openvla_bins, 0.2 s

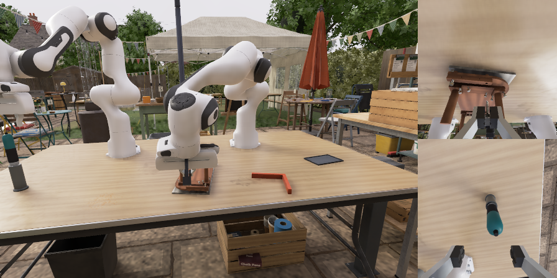R -728 -57 793, 3 97 25, -100 0 10, 62. L -72 116 749, -1 78 63, -100 4 -7, 6. Camera 380, -3 -97 -25

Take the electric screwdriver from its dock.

128 128 128 128 128 128 199 128 131 129 128 128 128 0
